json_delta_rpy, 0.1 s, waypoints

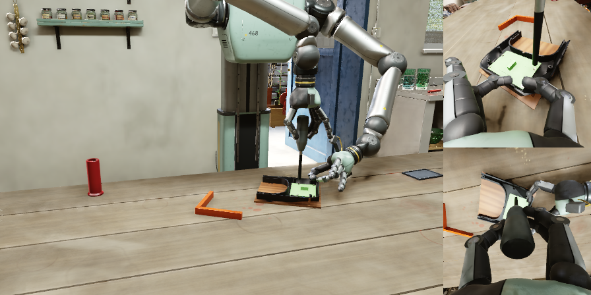R 461 -7 948, -1 2 -100, 10 100 2, 26, tips 0 -23 144, 23 18 146, 0 21 146, -23 78 145. L 482 31 803, 16 -91 -38, -98 -8 -20, 14, tips 0 17 129, 23 -95 136, 0 -15 131, -23 -103 129. Base. Camera 1482 -562 1211, -93 27 -26, 28 96 0

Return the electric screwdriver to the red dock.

{"right": {"position": {"x": 0.0, "y": 0.3, "z": 7.2}, "rotation": {"roll": 0.0, "pitch": 0.1, "yaw": 0.1}, "grip": 0.09, "thumb": {"thumb_x": 0.0, "thumb_y": 27.9, "thumb_z": -12.9}, "index": {"index_x": 0.0, "index_y": -22.6, "index_z": -9.6}, "middle": {"middle_x": 0.0, "middle_y": -24.8, "middle_z": -10.8}, "ring": {"ring_x": 0.0, "ring_y": -0.2, "ring_z": 0.1}}, "left": {"position": {"x": -0.2, "y": 0.1, "z": 8.1}, "rotation": {"roll": -0.1, "pitch": -0.2, "yaw": 0.0}, "thumb": {"thumb_x": 0.0, "thumb_y": 0.9, "thumb_z": 0.9}, "index": {"index_x": 0.0, "index_y": -3.9, "index_z": -3.4}, "middle": {"middle_x": 0.0, "middle_y": -0.1, "middle_z": 0.4}, "ring": {"ring_x": 0.0, "ring_y": -0.1, "ring_z": -0.1}}, "base": {"forward": 0.0, "left": 0.1, "turn_left": 0.0}}
